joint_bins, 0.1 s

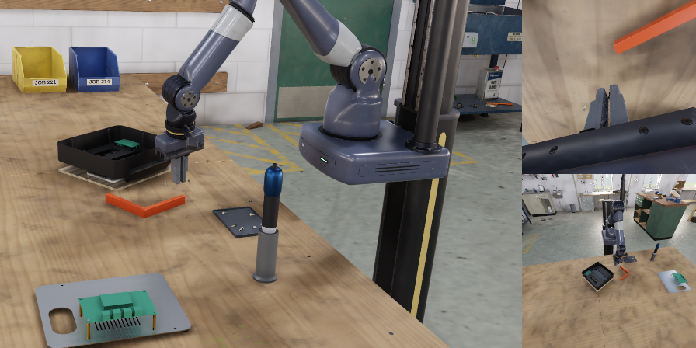R joints -1 56 88 -15 42 83, 504 -31 46, -7 -17 -98, 94 32 -13, 6. Torso joints 528. Base. Camera 1008 1575 664, -39 -86 -33, -92 38 8

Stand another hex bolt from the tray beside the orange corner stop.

129 130 130 115 118 144 9 128 128 128 128
